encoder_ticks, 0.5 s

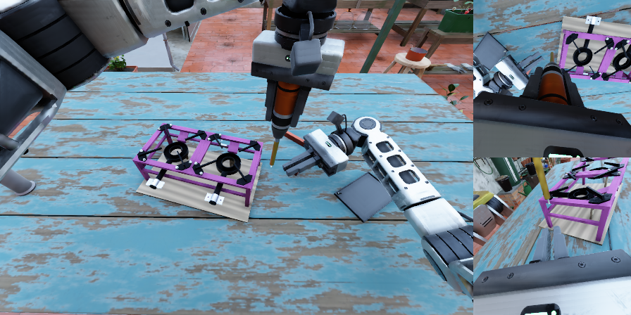R joints 28 30 -22 77 110 -100 93, 406 -133 91, -34 90 -29, 94 35 -2, 7. L joints 97 -1 -77 81 95 -104 61, 392 -82 267, 0 -1 -100, 39 92 0, 34. Torso joints 370. Base. Head 0 50. Camera 118 0 479, 64 0 -77, 0 -100 0
2372,2393,1796,2919,3304,911,3108,7,3153,2032,1174,2974,3130,867,2748,34,370,0,0,2048,2047,2616

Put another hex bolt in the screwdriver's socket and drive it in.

2381,2565,1747,3127,3100,933,3246,9,3231,2272,1120,3258,3261,926,2802,24,368,0,0,2048,2047,2616
